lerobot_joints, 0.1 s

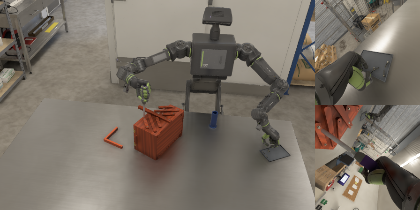R joints 69 60 -39 64 -52 60 33, 649 -398 1135, 98 16 -13, -18 98 -10, 0, tips 35 63 103, 20 37 69, 5 36 68, -9 33 63, -21 37 55. L joints 61 40 -72 81 32 -94 113, 573 331 783, 10 -3 -99, -31 -95 0, 1, tips 18 -35 106, 18 -58 108, 7 -43 74, -10 -40 66, -22 -39 60. Torso joints 369. Base. Camera 1960 -254 2090, -80 -5 -60, -7 100 1
{"right_j1.pos": 69.1, "right_j2.pos": 59.6, "right_j3.pos": -39.4, "right_j4.pos": 64.4, "right_j5.pos": -51.7, "right_j6.pos": 60.2, "right_j7.pos": 33.3, "right_grip.pos": 0, "right_thumb_x.pos": 35.1, "right_thumb_y.pos": 63.4, "right_thumb_z.pos": 102.9, "right_index_x.pos": 19.8, "right_index_y.pos": 36.8, "right_index_z.pos": 68.9, "right_middle_x.pos": 5.5, "right_middle_y.pos": 35.7, "right_middle_z.pos": 67.9, "right_ring_x.pos": -9.2, "right_ring_y.pos": 32.5, "right_ring_z.pos": 63.5, "right_little_x.pos": -21.5, "right_little_y.pos": 37.4, "right_little_z.pos": 54.7, "left_j1.pos": 60.8, "left_j2.pos": 40.1, "left_j3.pos": -71.8, "left_j4.pos": 81.1, "left_j5.pos": 31.9, "left_j6.pos": -93.8, "left_j7.pos": 112.7, "left_grip.pos": 1, "left_thumb_x.pos": 17.9, "left_thumb_y.pos": -35.3, "left_thumb_z.pos": 106.3, "left_index_x.pos": 18.3, "left_index_y.pos": -58.5, "left_index_z.pos": 107.7, "left_middle_x.pos": 6.5, "left_middle_y.pos": -43.5, "left_middle_z.pos": 74.5, "left_ring_x.pos": -9.7, "left_ring_y.pos": -40.3, "left_ring_z.pos": 65.9, "left_little_x.pos": -21.6, "left_little_y.pos": -39.2, "left_little_z.pos": 59.5, "t1.pos": 368.5, "forward.pos": 0.0, "left.pos": 0.0, "turn_left.pos": 0.0}

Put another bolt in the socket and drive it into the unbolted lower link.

{"right_j1.pos": 68.6, "right_j2.pos": 59.5, "right_j3.pos": -39.5, "right_j4.pos": 64.6, "right_j5.pos": -51.7, "right_j6.pos": 59.9, "right_j7.pos": 33.1, "right_grip.pos": 0, "right_thumb_x.pos": 34.0, "right_thumb_y.pos": 65.8, "right_thumb_z.pos": 101.4, "right_index_x.pos": 21.0, "right_index_y.pos": 44.8, "right_index_z.pos": 57.9, "right_middle_x.pos": 5.5, "right_middle_y.pos": 43.0, "right_middle_z.pos": 58.3, "right_ring_x.pos": -9.4, "right_ring_y.pos": 42.5, "right_ring_z.pos": 52.4, "right_little_x.pos": -21.4, "right_little_y.pos": 37.4, "right_little_z.pos": 54.8, "left_j1.pos": 60.8, "left_j2.pos": 40.1, "left_j3.pos": -71.8, "left_j4.pos": 81.1, "left_j5.pos": 31.9, "left_j6.pos": -93.8, "left_j7.pos": 112.7, "left_grip.pos": 1, "left_thumb_x.pos": 17.9, "left_thumb_y.pos": -35.6, "left_thumb_z.pos": 106.4, "left_index_x.pos": 18.3, "left_index_y.pos": -58.4, "left_index_z.pos": 107.7, "left_middle_x.pos": 6.3, "left_middle_y.pos": -43.6, "left_middle_z.pos": 74.1, "left_ring_x.pos": -9.7, "left_ring_y.pos": -39.7, "left_ring_z.pos": 65.3, "left_little_x.pos": -21.4, "left_little_y.pos": -39.3, "left_little_z.pos": 58.9, "t1.pos": 368.5, "forward.pos": 0.0, "left.pos": 0.0, "turn_left.pos": 0.0}
